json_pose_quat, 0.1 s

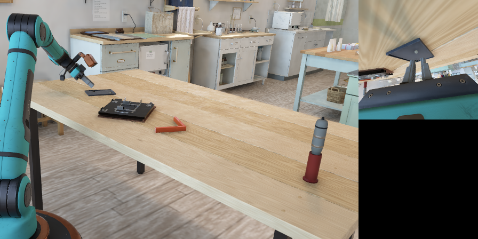R 768 525 804, 57 -47 -67, 63 78 0, 15. Base. Camera -366 -1097 1297, 72 62 -32, 67 -74 7
{"arm": {"position": [0.768, 0.525, 0.804], "rotation": [0.381, 0.306, 0.862, -0.136], "gripper": 0.015}, "base": [0.000, 0.000, 0.000]}

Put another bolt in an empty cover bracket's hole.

{"arm": {"position": [0.768, 0.525, 0.801], "rotation": [0.399, 0.306, 0.853, -0.142]}}
